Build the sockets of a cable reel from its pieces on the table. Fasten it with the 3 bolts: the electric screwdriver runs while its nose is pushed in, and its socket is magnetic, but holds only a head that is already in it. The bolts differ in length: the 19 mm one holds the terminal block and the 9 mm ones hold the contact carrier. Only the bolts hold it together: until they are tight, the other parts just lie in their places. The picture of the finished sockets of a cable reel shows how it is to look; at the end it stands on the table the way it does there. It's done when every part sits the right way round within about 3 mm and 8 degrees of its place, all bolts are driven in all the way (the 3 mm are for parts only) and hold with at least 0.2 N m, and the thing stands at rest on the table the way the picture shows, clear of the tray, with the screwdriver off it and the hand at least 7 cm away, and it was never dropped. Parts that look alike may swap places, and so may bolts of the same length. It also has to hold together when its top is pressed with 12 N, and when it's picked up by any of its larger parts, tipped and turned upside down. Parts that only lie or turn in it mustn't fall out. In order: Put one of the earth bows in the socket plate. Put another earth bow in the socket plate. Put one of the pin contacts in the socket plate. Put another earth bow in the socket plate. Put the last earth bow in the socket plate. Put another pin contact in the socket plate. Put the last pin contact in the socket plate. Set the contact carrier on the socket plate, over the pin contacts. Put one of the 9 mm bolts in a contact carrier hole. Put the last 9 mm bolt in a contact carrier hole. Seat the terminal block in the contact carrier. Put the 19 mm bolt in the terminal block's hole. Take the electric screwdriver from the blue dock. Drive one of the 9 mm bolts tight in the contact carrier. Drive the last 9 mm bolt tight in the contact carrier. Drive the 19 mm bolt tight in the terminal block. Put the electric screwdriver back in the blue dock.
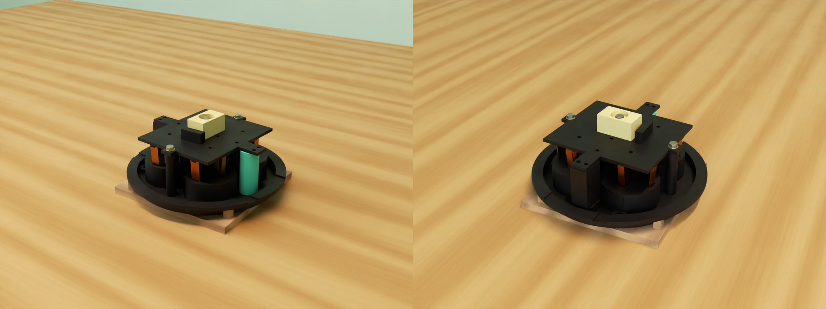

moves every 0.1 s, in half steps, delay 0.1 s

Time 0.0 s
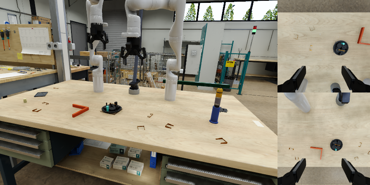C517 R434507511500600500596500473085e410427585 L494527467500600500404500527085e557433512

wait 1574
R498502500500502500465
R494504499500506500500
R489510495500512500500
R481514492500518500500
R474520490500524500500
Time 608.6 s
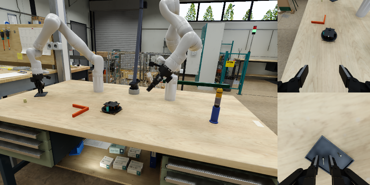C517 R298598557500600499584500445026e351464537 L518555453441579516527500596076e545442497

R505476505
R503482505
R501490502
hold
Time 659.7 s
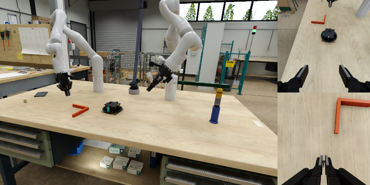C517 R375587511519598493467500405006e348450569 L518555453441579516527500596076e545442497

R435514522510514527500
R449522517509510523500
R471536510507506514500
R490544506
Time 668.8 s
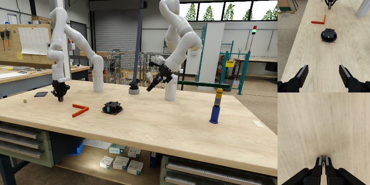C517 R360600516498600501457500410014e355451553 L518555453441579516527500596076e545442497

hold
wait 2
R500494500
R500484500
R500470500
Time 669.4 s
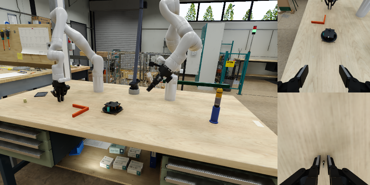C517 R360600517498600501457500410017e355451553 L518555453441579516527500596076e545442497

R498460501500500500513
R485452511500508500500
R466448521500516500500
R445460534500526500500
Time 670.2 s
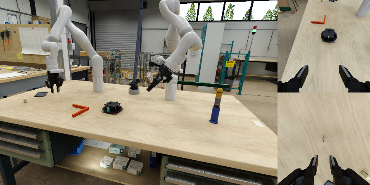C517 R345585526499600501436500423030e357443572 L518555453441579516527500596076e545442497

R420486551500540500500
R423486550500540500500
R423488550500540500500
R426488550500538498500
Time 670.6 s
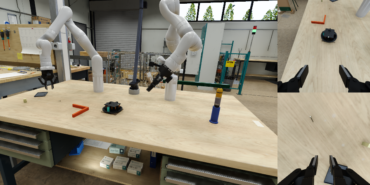C517 R329582536499600501417500445030e355443581 L518555453441579516527500596076e545442497

R424486552500538500500
R432500546500534500500e477514527
R444524538500530500500
R463544526500520500500
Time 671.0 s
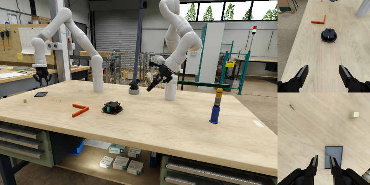C517 R313580546500600500405500469030e352445587 L518555453441579516527500596076e545442497

R480548514
R495540505
R500528500
R500514500
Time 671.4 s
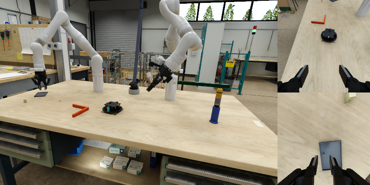C517 R308589550500600500402500478030e345450587 L518555453441579516527500596076e545442497

R502506500500500500500
hold
hold
hold
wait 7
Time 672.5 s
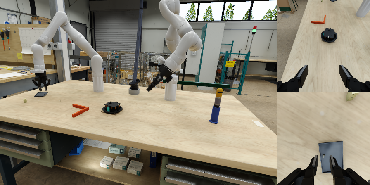C517 R308591550500600500402500478030e344451587 L518555453441579516527500596076e545442497

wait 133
R500502500500502498481
R500506502501504496500
R499514504501506494500
R498520508502508490500
R498524508503508488500
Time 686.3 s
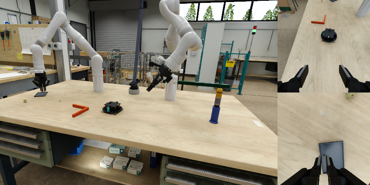C517 R308592550502600501402502480011e342453586 L518555453441579516527500596076e545442497

R499524506502506492500
R498520501501504496500
R498516500
R500512500
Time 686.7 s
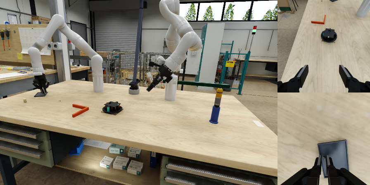C517 R308597551508600502402508485011e337457586 L518555453441579516527500596076e545442497

hold
hold
hold
hold
hold
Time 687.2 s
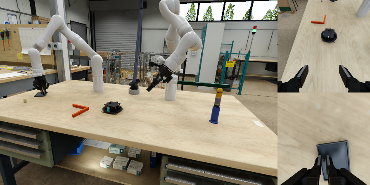C517 R308598551508600502401509485011e336458586 L518555453441579516527500596076e545442497

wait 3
R496500499
R492500498
R488500497
R486500497
R488500497
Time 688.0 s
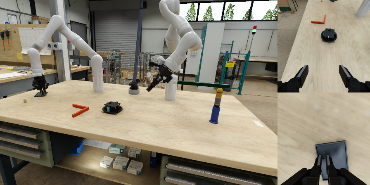C517 R307598551508600502401509485011e336459586 L518555453441579516527500596076e545442497

R490502498
R493500496
hold
hold
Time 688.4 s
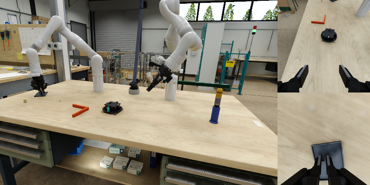C517 R304598551508600502401509485011e335460585 L518555453441579516527500596076e545442497

hold
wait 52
R500498500500500500515
R500492502
R498488501500504500500
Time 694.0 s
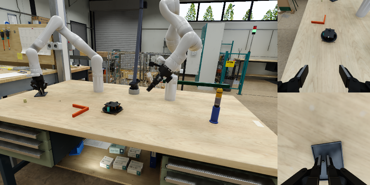C517 R304598550508600502401509485013e335460585 L518555453441579516527500596076e545442497

R498490501500510502500
R500494500500518502500
R500494500500528502500
R498494500499532504500
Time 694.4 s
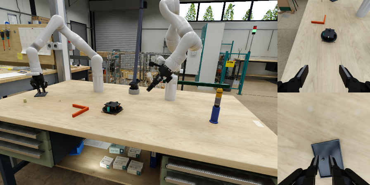C517 R304596551508600501401508492026e336458585 L518555453441579516527500596076e545442497

R500494502501536504500
R500492500501536504500
R498492500501538504500
R498494501501538504500
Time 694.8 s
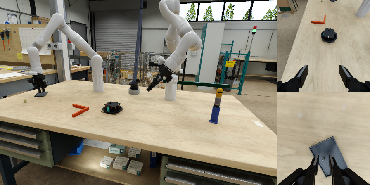C517 R304595551505600500402505517026e339455583 L518555453441579516527500596076e545442497

R500492500501536504500
R500490502501534504500
R500494502501532502500
R500494500501528502500
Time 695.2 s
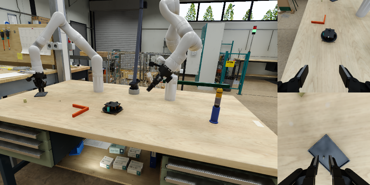C517 R304593551502600500410502543026e343452580 L518555453441579516527500596076e545442497

R500496502501522502500
R500496502501516502500
R500498500500512500500
R498498500500506500500
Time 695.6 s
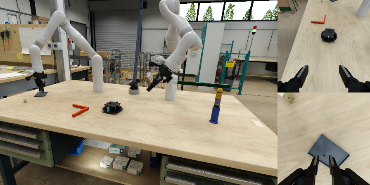C517 R304593551500600500418500558026e345451577 L518555453441579516527500596076e545442497

hold
hold
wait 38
R500500500500500500489
R500506500
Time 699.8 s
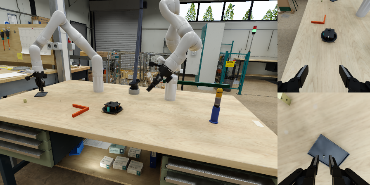C517 R303592551500600500420500560026e345451577 L518555453441579516527500596076e545442497

R500514500
R502522500
R502526500
R500524500
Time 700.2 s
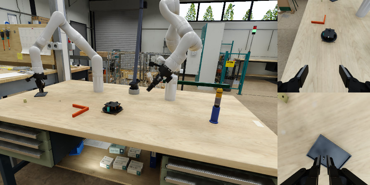C517 R303595551500600500420500560015e344452577 L518555453441579516527500596076e545442497

R500520500
R500512500
hold
hold
